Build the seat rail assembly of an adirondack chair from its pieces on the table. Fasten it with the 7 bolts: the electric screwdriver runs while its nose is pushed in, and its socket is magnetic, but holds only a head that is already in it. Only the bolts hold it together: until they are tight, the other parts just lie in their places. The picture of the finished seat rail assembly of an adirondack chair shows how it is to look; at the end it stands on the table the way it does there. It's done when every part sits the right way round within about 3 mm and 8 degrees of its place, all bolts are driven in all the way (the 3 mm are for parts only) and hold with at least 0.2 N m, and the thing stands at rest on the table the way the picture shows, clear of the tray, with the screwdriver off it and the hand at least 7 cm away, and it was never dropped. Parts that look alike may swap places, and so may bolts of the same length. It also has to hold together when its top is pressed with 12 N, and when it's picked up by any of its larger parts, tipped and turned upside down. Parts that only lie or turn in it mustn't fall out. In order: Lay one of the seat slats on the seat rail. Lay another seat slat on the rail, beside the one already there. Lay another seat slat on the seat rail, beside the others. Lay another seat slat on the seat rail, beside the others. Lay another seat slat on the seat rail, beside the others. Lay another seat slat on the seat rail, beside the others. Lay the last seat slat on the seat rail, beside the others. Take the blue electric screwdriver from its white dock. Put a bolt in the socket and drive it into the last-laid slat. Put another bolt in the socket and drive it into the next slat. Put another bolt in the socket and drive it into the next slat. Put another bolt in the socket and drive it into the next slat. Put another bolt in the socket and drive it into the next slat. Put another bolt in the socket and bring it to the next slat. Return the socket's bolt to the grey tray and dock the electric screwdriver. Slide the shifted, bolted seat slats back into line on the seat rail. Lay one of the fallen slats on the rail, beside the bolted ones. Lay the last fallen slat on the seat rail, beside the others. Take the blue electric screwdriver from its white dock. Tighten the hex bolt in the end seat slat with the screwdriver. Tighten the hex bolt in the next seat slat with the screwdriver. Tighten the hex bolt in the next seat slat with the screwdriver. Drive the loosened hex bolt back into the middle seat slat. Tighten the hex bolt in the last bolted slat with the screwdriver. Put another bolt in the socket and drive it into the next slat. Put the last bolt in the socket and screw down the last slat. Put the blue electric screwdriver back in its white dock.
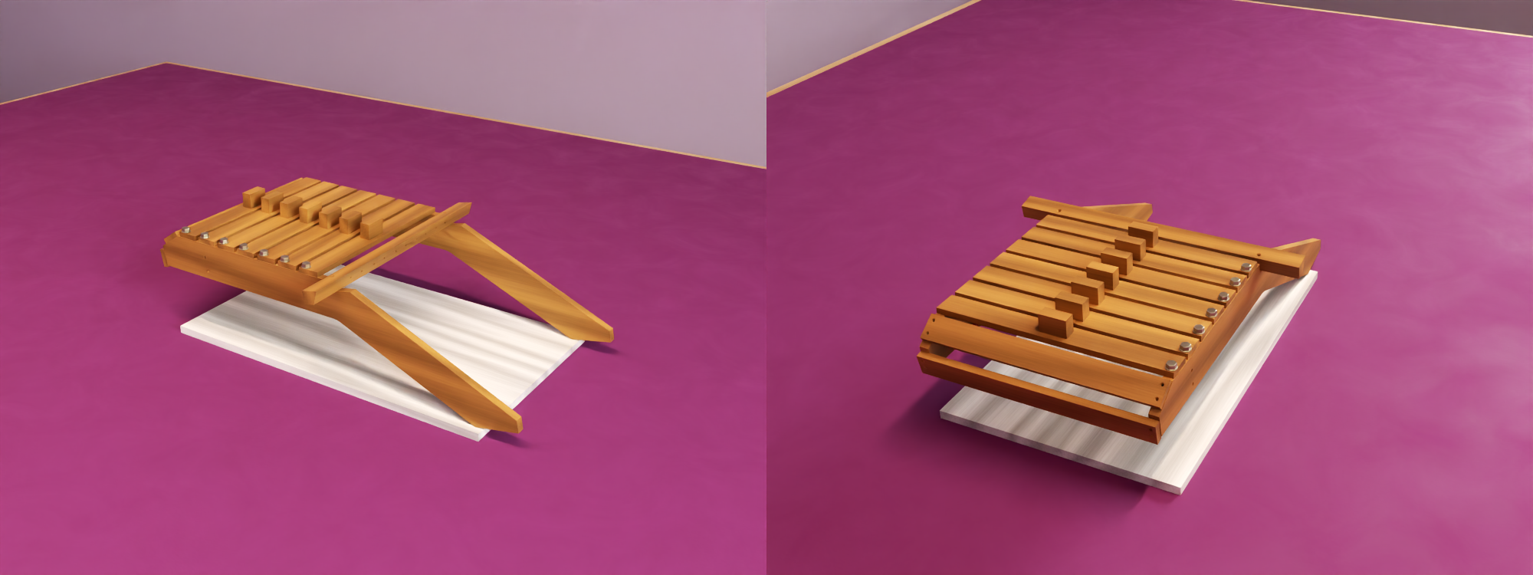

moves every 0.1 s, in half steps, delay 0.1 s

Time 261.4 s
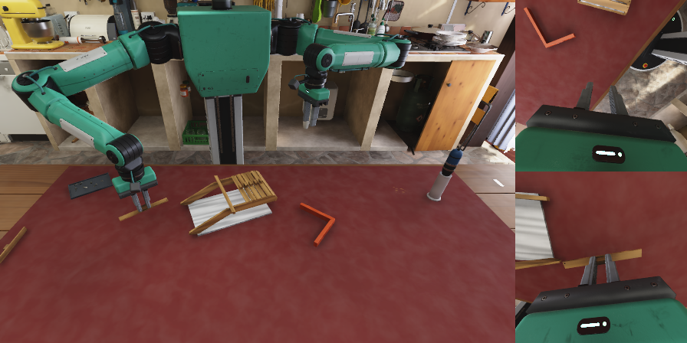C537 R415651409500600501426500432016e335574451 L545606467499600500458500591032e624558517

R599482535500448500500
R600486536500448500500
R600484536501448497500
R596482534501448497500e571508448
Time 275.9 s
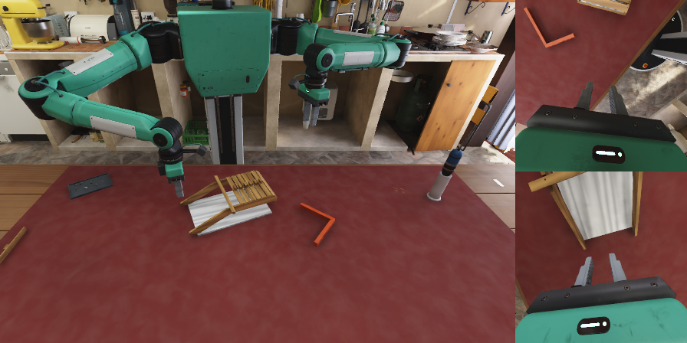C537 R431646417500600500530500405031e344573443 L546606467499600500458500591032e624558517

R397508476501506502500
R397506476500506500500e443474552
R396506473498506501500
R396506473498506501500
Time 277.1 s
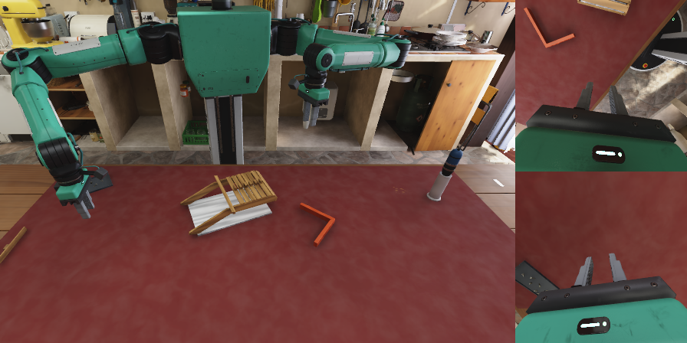C537 R365651398500600500517500402031e319561472 L545606467499600500458500591032e624558517

R401504474500506500500
R398500474500506500500e496490506
R399500471498506501500
R397504470498506501500
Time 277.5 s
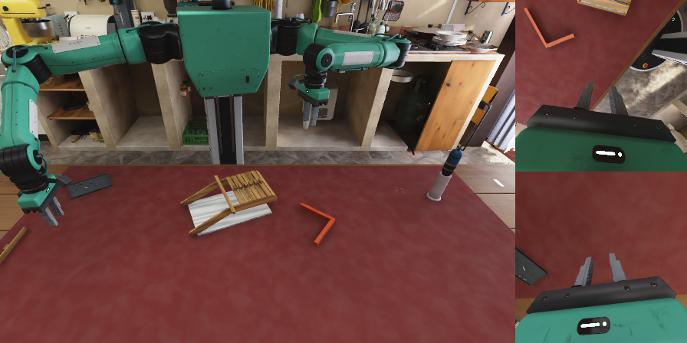C537 R343652392500600500513500401031e318560474 L545606467499600500458500591032e624558517

R394508473500506500500
R398508474500506500500
R402508476499506503500
R413512480499504503500
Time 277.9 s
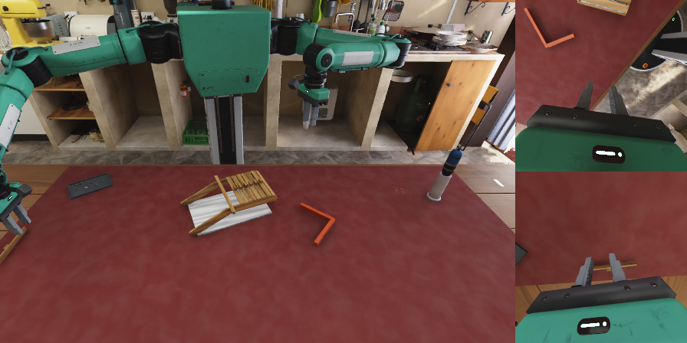C537 R321655386501600501509501400031e319562471 L545606467499600500458500591032e624558517

R429520481498504501500
R449528487
R469532495
R487528500
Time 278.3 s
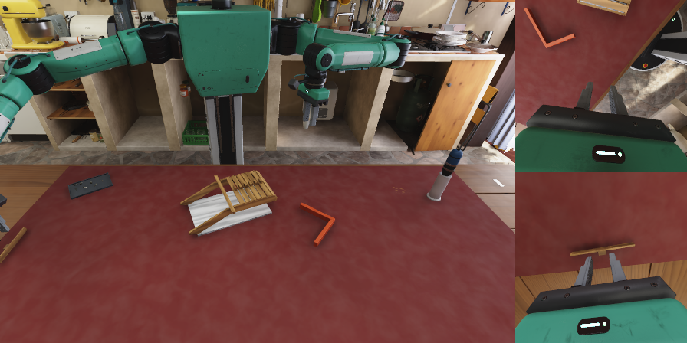C537 R309661383501600500507500400031e322566467 L545606467500600500458500591032e624558517

R497520504
R502510504
hold
hold
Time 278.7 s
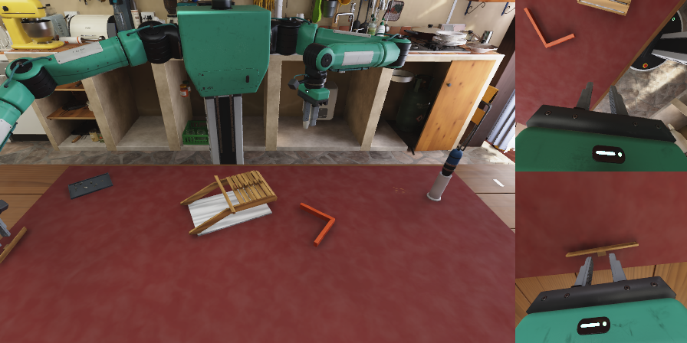C537 R309664383500600500507500400031e323568466 L545606467499600500458500591032e624558517

hold
R501496502
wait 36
R499502503
R496508502500502500500
R492518502
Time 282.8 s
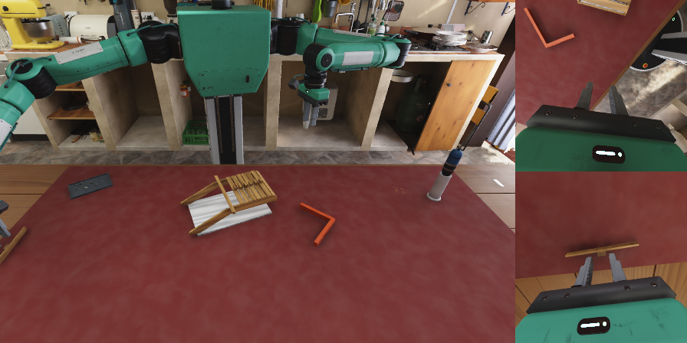C537 R308665383500600500506500400031e324568465 L545606467499600500458500591032e624558517

R490524503
R495520503
R501512502e507504488
R508504503
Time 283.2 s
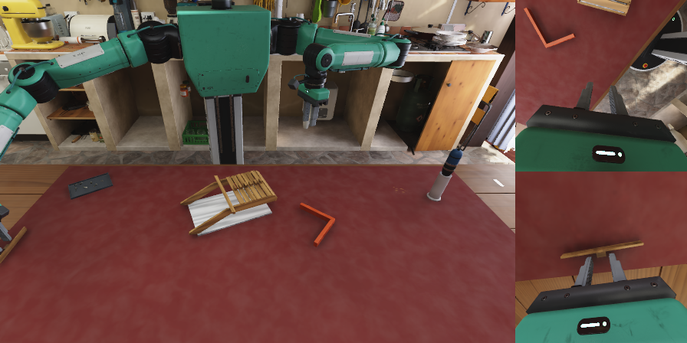C537 R307670383501600500506500400031e325571463 L545606467500600500458500591032e624558517

R514498502
R517496503
R517496503
R517498503
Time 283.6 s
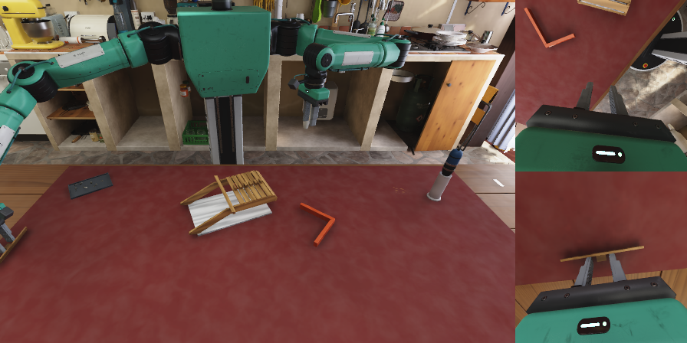C537 R310670383500600500506500400031e325570464 L545606467500600500458500591032e624558517

R517498503
R515498504
R510496502
R505496502
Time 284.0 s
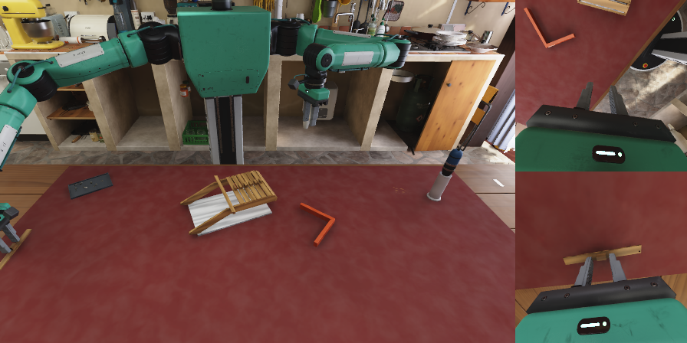C537 R312670383500600500506500400031e325569464 L545606467499600500458500591032e624558517

hold
hold
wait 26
R503498501
R504502500500500500487
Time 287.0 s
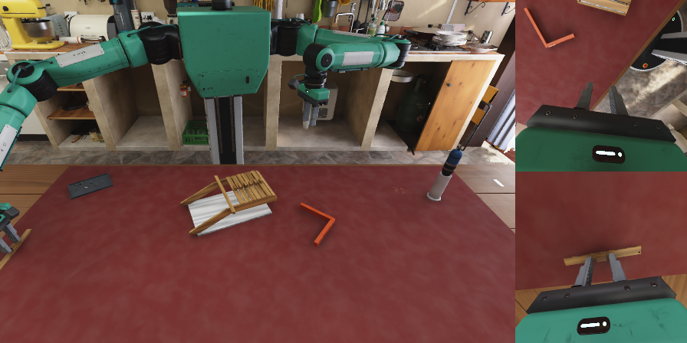C537 R313670383501600500506500400031e325569464 L545606467500600500458500591032e624558517

R504504500
hold
hold
hold
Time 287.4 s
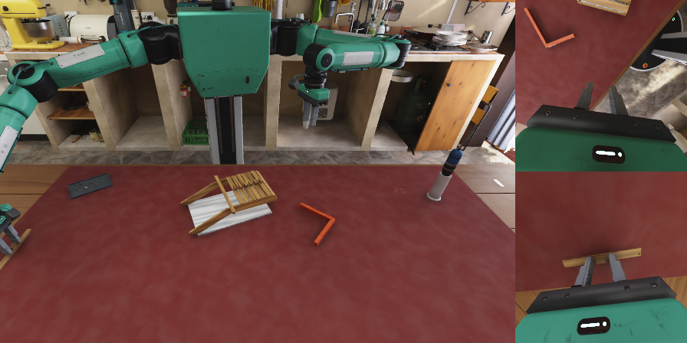C537 R313671383501600500506500400027e325570463 L545606467500600500458500591032e624558517

R501498502500500500481
hold
hold
hold
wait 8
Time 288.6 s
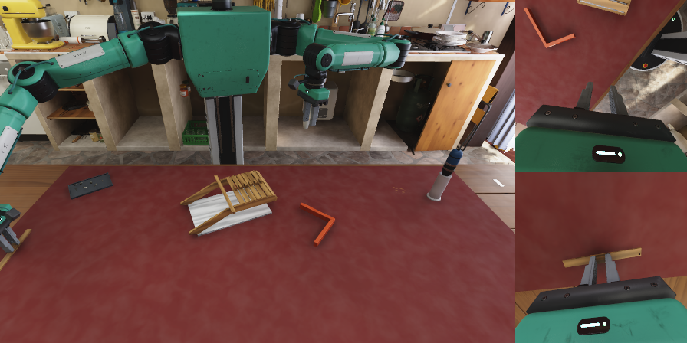C537 R313671383501600500506500400016e325570463 L545606467499600500458500591032e624558517

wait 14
R502496504
R504492503
R504484503
R508472503498504501500
R518464505500508500500
